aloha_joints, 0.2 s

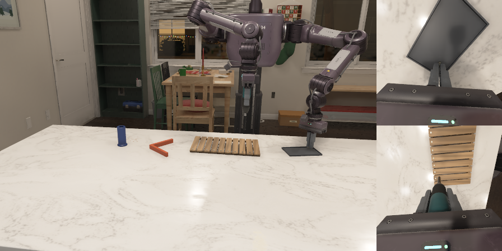R joints 107 11 -116 81 -70 20 70, 527 -35 997, 0 0 -100, -100 -1 0, 33. L joints 79 50 -118 95 -54 -10 -93, 432 268 782, 1 -1 -100, -72 -70 0, 2. Torso joints 782. Base. Camera 1772 -85 1273, -94 -15 -30, -16 99 0
[1.382, 0.874, -2.057, 1.656, -0.936, -0.173, -1.615, 0.02, 1.872, 0.185, -2.018, 1.417, -1.229, 0.345, 1.220, 0.30, 0.782, 0.000, 0.000, 0.000]

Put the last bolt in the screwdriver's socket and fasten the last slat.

[1.433, 0.874, -2.029, 1.713, -1.009, -0.165, -1.581, 0.05, 1.874, 0.187, -2.017, 1.419, -1.230, 0.345, 1.220, 0.00, 0.782, 0.000, 0.000, 0.000]
